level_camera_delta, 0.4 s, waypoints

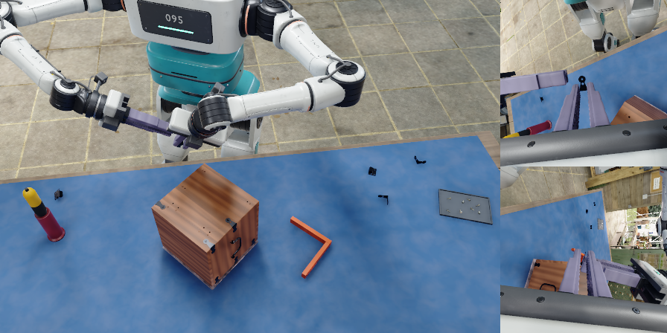R -208 824 791, 89 45 0, 43 -85 -30, 12. L -172 839 760, -40 81 42, 90 44 0, 14. Base. Camera 1091, 0 78 63, 100 -1 0

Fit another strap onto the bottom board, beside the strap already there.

R414514498460473524540 L512486489499494494495
